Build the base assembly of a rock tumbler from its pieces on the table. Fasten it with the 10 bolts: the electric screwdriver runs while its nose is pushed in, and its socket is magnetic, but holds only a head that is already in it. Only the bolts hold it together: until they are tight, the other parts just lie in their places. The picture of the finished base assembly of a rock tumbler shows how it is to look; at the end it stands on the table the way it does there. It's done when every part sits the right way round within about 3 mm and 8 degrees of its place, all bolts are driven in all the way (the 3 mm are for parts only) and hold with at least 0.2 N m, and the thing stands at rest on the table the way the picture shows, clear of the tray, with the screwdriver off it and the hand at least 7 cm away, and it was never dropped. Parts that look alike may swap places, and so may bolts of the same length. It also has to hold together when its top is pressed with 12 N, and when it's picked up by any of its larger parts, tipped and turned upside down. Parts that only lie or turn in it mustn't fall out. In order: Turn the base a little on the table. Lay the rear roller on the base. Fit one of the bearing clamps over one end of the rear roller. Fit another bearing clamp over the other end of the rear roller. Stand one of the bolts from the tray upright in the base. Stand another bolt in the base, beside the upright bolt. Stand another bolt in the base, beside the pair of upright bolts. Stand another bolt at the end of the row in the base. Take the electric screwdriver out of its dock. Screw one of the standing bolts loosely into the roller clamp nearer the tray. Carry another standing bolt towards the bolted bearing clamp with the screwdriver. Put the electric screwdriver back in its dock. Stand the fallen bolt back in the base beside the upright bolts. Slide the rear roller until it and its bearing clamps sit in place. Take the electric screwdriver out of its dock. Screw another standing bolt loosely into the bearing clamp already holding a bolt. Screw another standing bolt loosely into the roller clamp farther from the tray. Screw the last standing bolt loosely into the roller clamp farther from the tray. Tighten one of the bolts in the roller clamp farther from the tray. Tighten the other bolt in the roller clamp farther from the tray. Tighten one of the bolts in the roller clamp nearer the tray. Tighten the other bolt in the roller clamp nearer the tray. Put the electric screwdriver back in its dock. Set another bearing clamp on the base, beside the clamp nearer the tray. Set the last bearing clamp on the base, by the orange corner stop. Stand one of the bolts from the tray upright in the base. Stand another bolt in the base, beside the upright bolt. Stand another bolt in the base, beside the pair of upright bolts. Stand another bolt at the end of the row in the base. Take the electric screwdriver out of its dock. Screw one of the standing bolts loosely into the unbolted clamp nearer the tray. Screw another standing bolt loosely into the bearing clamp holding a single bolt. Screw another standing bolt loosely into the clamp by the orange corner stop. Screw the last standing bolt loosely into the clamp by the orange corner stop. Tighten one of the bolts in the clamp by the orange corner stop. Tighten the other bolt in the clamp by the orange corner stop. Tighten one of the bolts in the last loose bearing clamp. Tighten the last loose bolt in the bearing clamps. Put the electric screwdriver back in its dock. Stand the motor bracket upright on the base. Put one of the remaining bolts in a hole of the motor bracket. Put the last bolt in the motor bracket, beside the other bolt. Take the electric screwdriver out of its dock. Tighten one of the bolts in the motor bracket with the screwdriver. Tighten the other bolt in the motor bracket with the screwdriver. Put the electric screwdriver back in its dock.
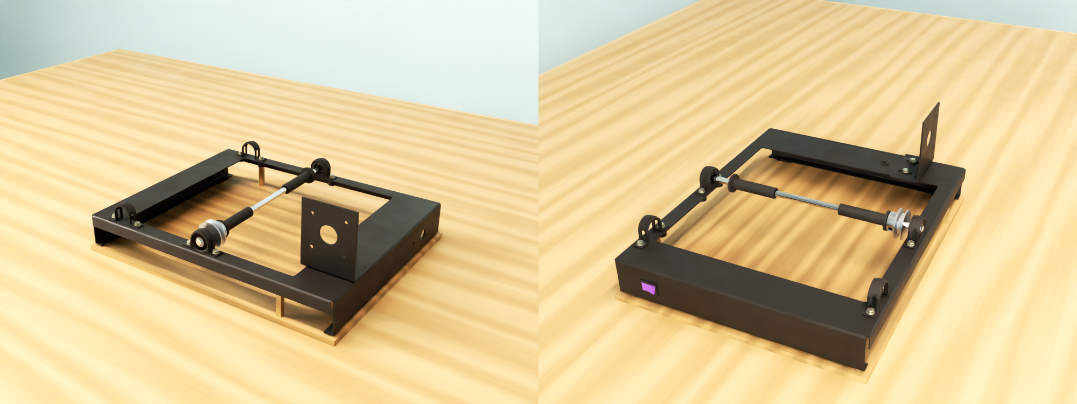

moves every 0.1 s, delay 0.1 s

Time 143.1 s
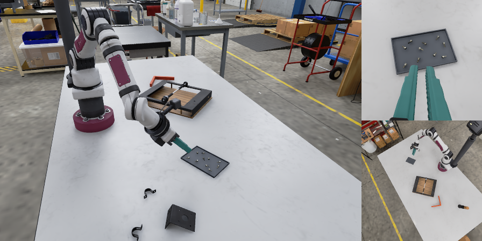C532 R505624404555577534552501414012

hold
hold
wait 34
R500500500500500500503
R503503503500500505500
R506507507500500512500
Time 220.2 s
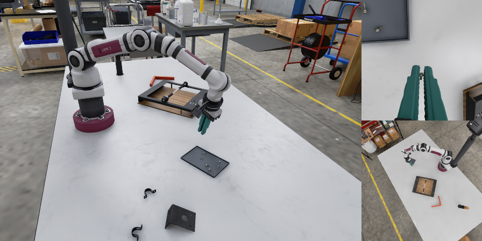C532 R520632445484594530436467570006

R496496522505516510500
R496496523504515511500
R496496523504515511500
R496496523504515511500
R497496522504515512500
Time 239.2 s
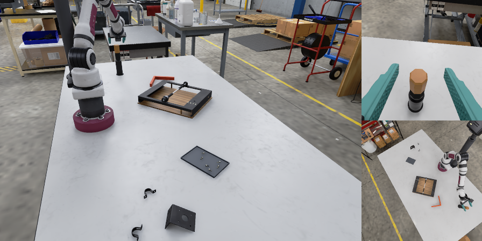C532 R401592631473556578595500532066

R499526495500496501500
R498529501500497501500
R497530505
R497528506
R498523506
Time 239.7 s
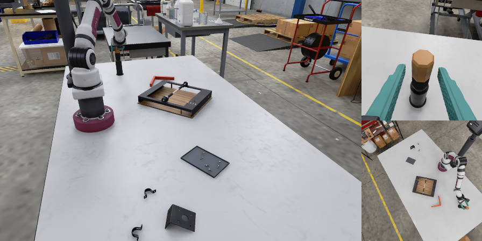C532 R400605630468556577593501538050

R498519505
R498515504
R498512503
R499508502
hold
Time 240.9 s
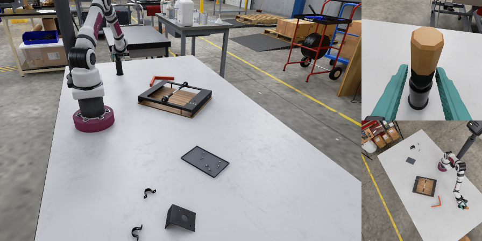C532 R399616633469555577593500537036

hold
hold
hold
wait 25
R500497500
R499489500
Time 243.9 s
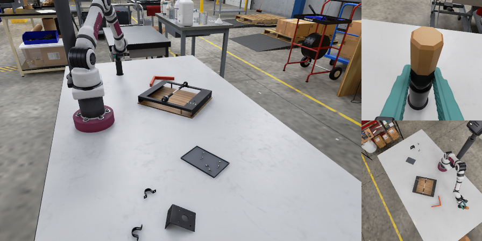C532 R399616633469555577593500537030

R499477501
R500467501
R501459500500500500500
R502453499
R505450497
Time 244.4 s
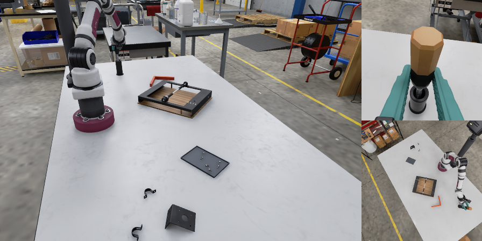C532 R399603633469555577593500537030

R511451492502499499500
R517455486504498499500
R521459480505497498500
R524461476506497498500
R526462474506497497500
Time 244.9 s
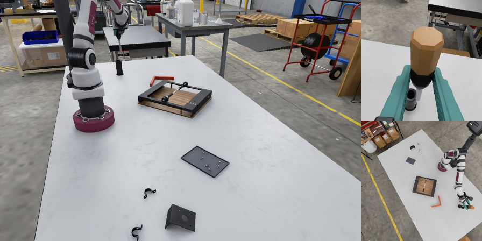C532 R407577625468552579592496540030

R528464472506497496500
R530467471506498496500
R531470469505499496500
R531472466505499495500
R532474463504499494500
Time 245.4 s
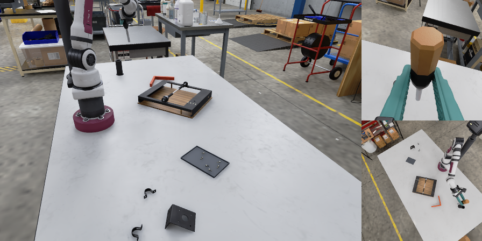C532 R421561611468546583590487542030

R533478463503500494500
R534482464502500494500
R536485464502501494500
R537488464501501495500
R536492463499502496500
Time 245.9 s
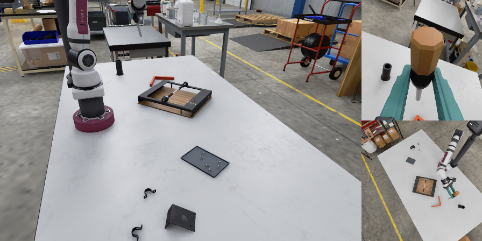C532 R441549590473544586588474540030

R535496462498502496500
R536498462498503496500
R538499462497503497500
R538501462496503499500
R537505462496502500500
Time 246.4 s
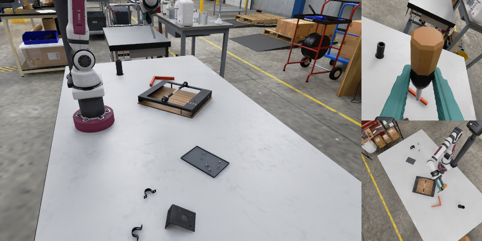C532 R460547569480549585588470538030

R537507462496502500500
R537508462496502501500
R537509462496502502500
R537510462497502504500
R536513464497502505500
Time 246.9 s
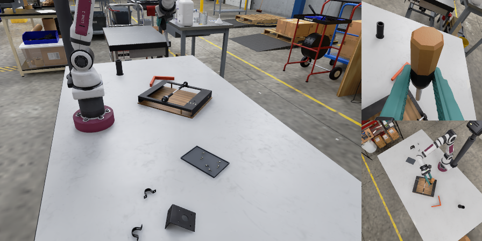C532 R479551549481554582590475537030

R535517465497501505500
R535522464497500506500
R535525463498500506500
R533529464498500506500
R530531466498500506500
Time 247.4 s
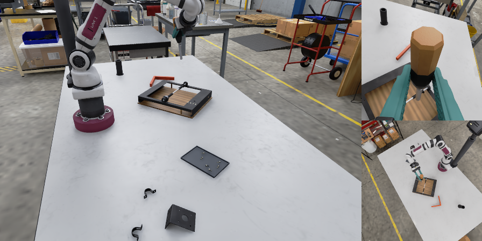C532 R498562529475556579592487538030

R529532468499500506500
R528533470499501505500
R527536472499501504500
R526536474500500504500
R523534476500500503500
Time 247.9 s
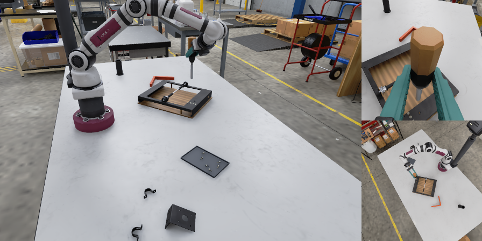C532 R512580513469555578592498538030

R519530480
R515525484500501500500
R512522487
R509518489499500499500
R507514492
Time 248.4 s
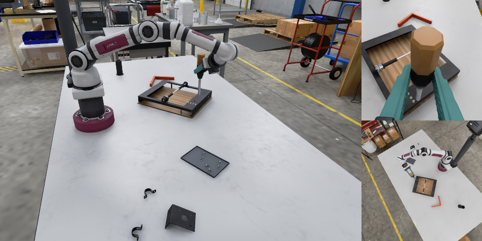C532 R521594504468555577592500538030

hold
R501503499
R500500500
hold
hold
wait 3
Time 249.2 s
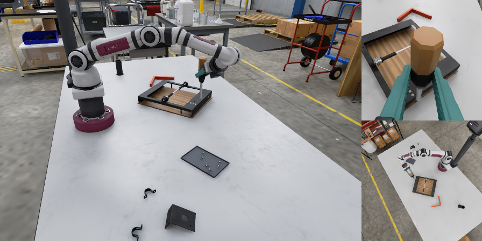C532 R522596503468556577592500538030

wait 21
R497504502
R494511504
R492513505
R492512504
R493509503
R495508503
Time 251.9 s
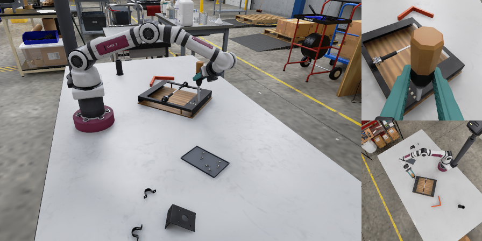C532 R519602505469556577592500538030

R496506502
R497505501
hold
hold
R500499500
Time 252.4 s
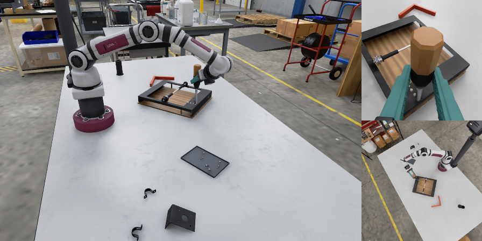C532 R517605506468556577592500538030

hold
hold
R500500500
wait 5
R500500500
R500501500
hold
R500501500
hold
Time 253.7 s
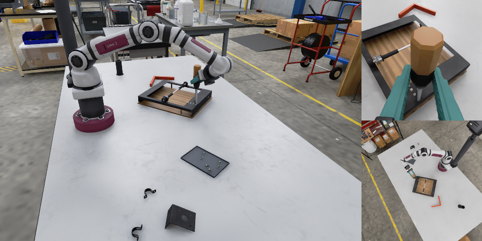C532 R517605506468556577592500538030

R500501500
hold
hold
R500501501
R500500501
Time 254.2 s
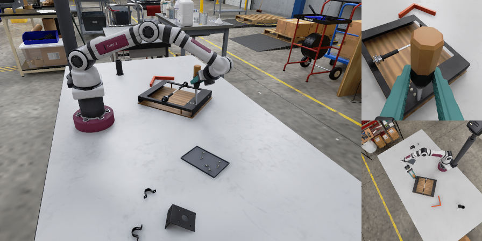C532 R517606506468556577592500538030

R499500501
R499500500
hold
R500501499
R500500499
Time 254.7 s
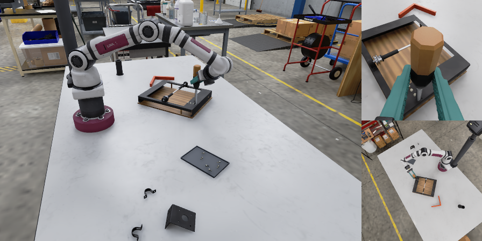C532 R517606506468556577592500538030

hold
R501500500
hold
hold
R500501500
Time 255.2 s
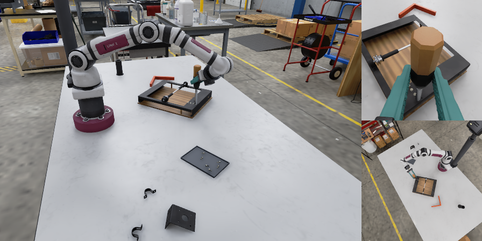C532 R517606506468556577592500538030

hold
hold
hold
hold
hold
hold
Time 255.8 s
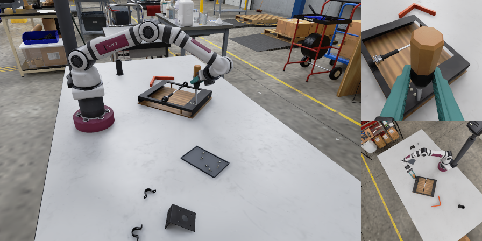C532 R517606506468556577592500538030

hold
hold
hold
hold
hold
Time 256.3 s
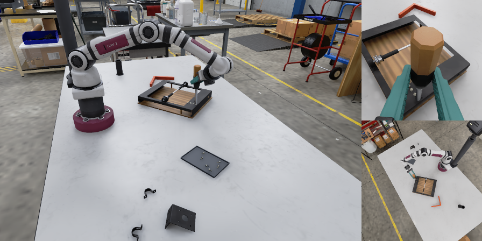C532 R517606506468556577592500538030

R500502500
R500503500
hold
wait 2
R500503501
hold
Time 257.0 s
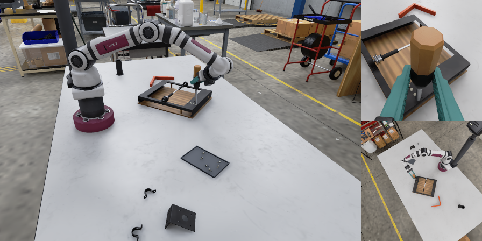C532 R517606506468555577592500538030

hold
hold
hold
R499502500
hold
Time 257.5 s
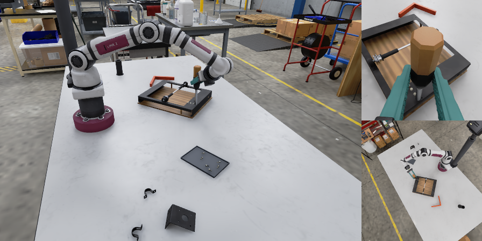C532 R517606506468556577592500538030

hold
hold
hold
hold
hold
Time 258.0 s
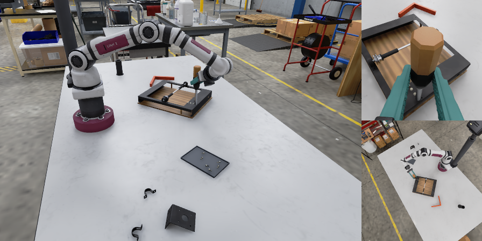C532 R517606506468556577592500538030

hold
R500501500
R500499500
R500497500
R500495500
R500492501
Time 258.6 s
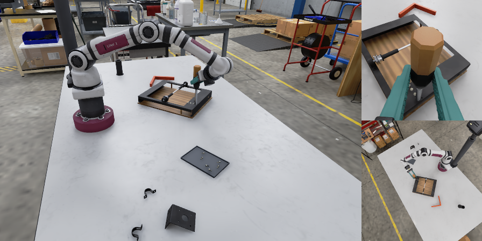C532 R517606506468556577592500538030

R500489500
R500484500
R500480500
R500482500
hold
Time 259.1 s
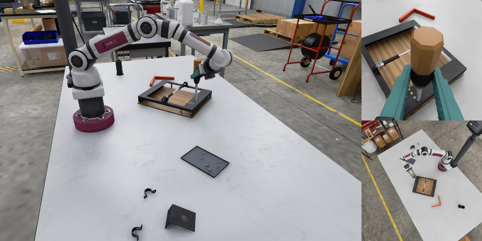C532 R517598506469556577592500538030

R500497500
hold
hold
hold
hold
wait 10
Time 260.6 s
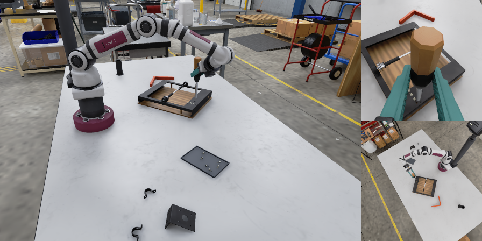C532 R517597506468556577592500538030

hold
hold
hold
hold
hold
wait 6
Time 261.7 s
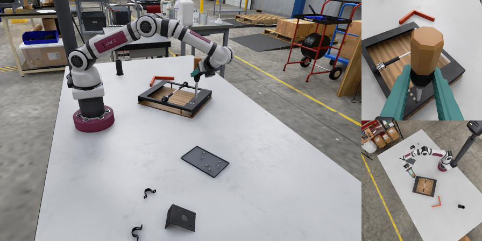C532 R517597506468556577592500538030

hold
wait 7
R499500500500499500500
R495499501498494497500
R490498502496488493500
R487497502496484492500
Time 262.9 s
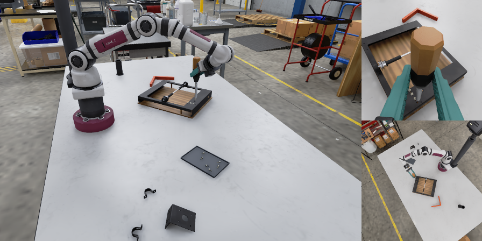C532 R515597506466558574590498544030

R486497501496483493500
R486498500496483493500
R486499501496482493500
R486499501496482494500
R486498502496482495500
